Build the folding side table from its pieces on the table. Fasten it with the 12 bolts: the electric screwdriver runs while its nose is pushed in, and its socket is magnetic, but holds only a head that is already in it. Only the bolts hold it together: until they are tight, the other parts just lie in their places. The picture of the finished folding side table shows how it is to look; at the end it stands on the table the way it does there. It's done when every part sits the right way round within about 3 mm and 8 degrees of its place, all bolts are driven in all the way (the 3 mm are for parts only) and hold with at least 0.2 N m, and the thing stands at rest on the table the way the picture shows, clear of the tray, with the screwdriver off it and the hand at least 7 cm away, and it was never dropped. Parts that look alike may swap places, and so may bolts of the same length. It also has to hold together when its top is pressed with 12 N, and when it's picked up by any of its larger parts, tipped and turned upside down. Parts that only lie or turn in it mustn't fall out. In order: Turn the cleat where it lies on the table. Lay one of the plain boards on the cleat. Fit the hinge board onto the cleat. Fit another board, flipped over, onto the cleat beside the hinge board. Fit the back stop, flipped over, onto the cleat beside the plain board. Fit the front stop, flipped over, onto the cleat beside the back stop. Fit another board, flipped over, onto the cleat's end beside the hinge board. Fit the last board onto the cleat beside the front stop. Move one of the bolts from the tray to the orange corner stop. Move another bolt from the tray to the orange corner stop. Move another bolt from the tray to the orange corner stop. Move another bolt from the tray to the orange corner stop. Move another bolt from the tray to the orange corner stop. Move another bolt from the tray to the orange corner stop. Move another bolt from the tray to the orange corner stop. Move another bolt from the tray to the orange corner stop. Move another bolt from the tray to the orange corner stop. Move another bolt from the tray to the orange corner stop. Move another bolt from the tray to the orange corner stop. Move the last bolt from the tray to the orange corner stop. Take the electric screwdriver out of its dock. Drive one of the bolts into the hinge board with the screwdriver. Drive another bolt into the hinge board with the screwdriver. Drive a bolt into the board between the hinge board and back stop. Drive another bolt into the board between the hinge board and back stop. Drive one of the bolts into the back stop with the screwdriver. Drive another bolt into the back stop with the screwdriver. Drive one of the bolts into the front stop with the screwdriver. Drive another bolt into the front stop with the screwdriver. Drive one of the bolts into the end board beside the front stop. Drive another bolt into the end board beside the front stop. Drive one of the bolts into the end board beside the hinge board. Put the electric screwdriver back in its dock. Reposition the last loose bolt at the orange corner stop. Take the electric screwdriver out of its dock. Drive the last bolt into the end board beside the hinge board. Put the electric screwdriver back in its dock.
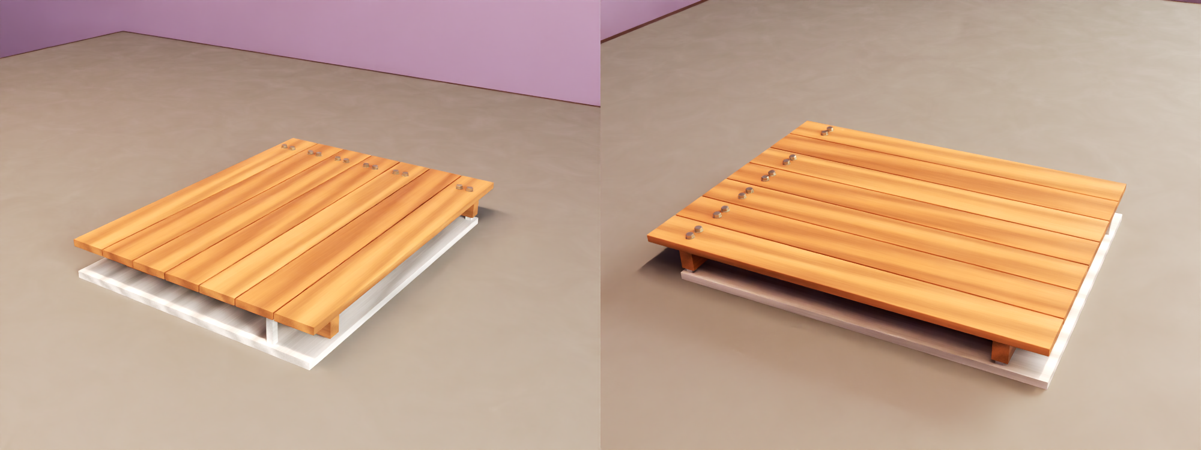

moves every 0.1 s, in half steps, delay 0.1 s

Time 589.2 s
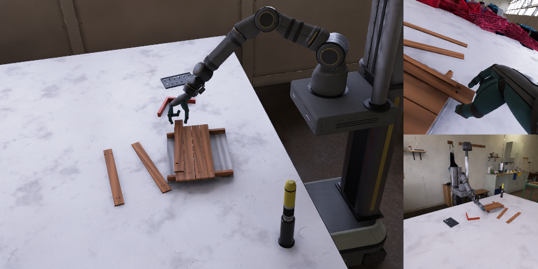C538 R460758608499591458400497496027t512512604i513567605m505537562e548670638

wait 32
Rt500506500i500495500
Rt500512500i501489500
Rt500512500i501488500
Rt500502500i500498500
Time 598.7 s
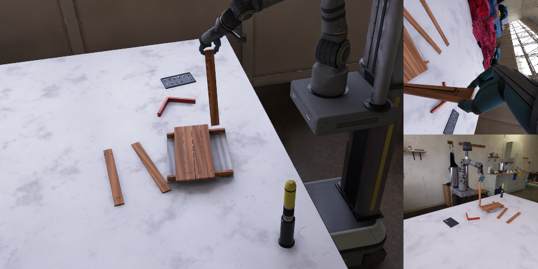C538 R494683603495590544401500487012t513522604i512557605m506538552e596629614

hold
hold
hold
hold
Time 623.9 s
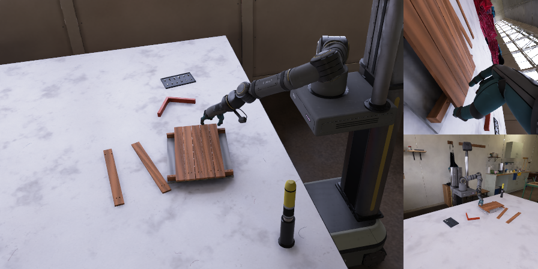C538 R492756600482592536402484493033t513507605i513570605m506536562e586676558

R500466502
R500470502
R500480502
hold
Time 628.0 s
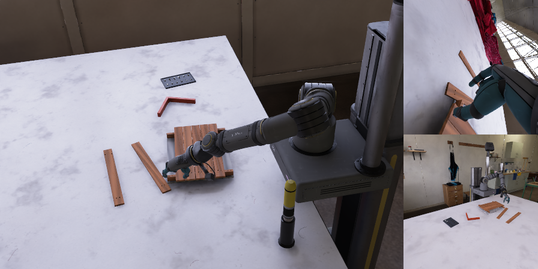C538 R462750519482592536402484493033t513507605i513570605m506536562e556670478

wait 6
R500490502
R500474502
R500464502
R498470502
R498482502
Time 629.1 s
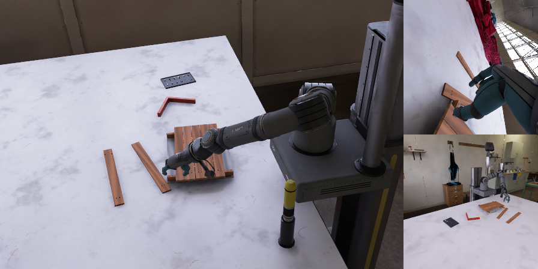C538 R462747519482592536402484493033t513507605i513570605m506536562e557667480

hold
hold
hold
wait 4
Re493482513
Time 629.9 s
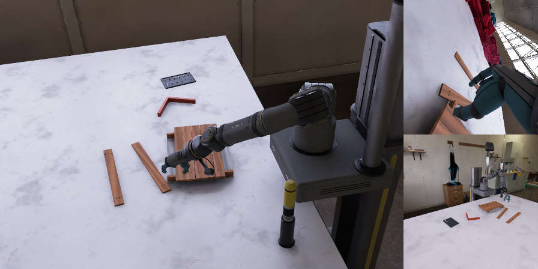C538 R462745519482592536402484493033t513507605i513570605m506536562e557664481

Re488470523
Re484464529
Re486466527
Re488470525
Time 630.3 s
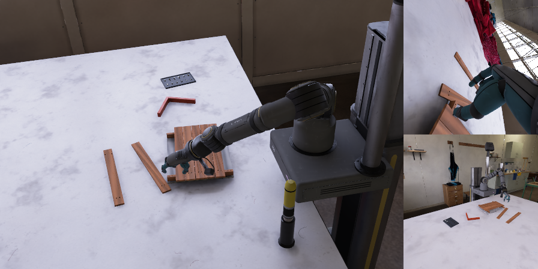C538 R462745519482592536402484493033t513507605i513570605m506536562e555661483

Re488474523
Re490478523
Re490478523
Re490480523
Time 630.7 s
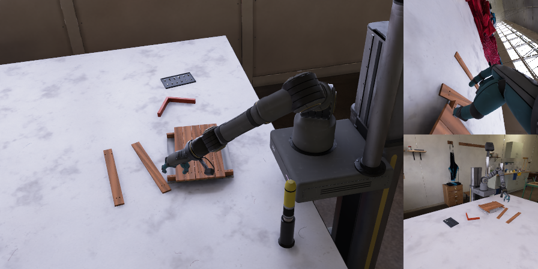C538 R462746519482592536402484493033t513507605i513570605m506536562e553656488

Re490478523
Re488478523
Re488478527
Re486476531
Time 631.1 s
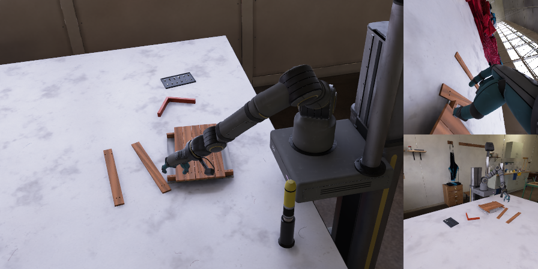C538 R462745519482592536402484493033t513507605i513570605m506536562e551653491

Re483474539
Re479470546
hold
hold
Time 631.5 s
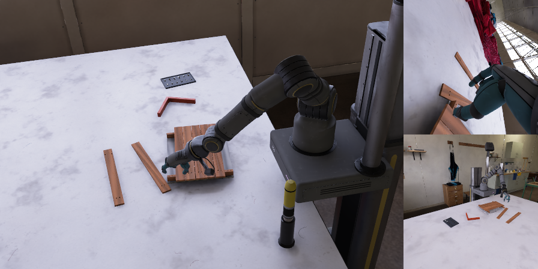C538 R462746519482592536402484493033t513507605i513570605m506536562e549650496

hold
hold
hold
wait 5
R493494511498496496500
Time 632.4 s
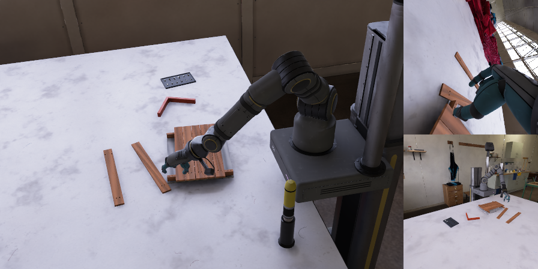C538 R462746519483592536402484493033t513507605i513570605m506536562e548648498

R485490521497492488500
R469478542493482478500
R454470561490474469500
R441460580486468465500
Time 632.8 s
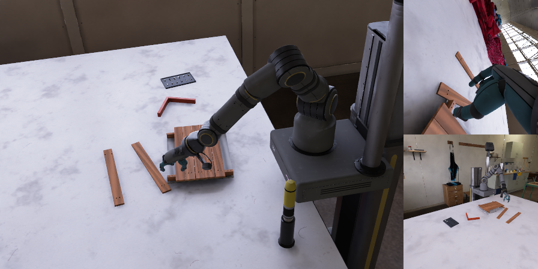C538 R460744522487593533401491488033t513507605i513570605m506536562e546646503

R434452593483466463500
R431446599482468467500e449498638
R429444601480470471500
R431446599479474479500
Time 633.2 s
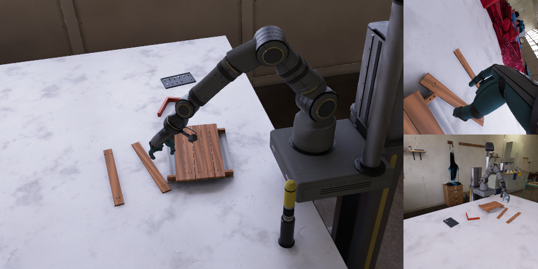C538 R451738535501597525404508472033t513507605i513570605m506536562e537642525

R430450597479478485500
R432454597479484491500
R432456595482490497500
R432458593486498503500
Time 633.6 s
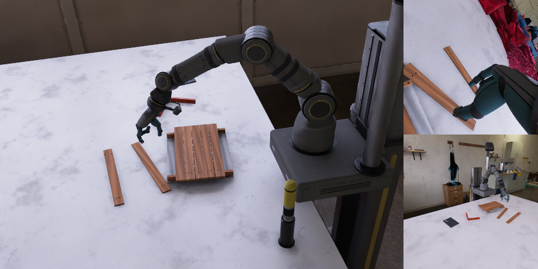C538 R439729552507599513410512459033t513507605i513570605m506536562e528649541

R434456591489506509500
R436456591493514513500
R440458588495520516500
R451466574499520514500
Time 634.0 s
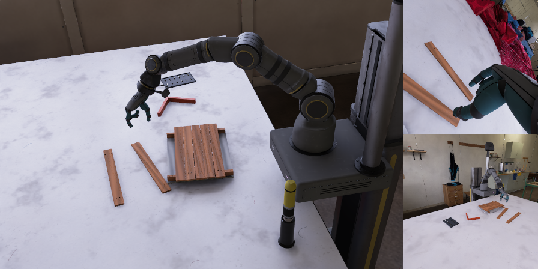C538 R430724564503600508408506462033t513507605i513570605m506536562e523655547

R462476557501518512500
R476486534
hold
hold
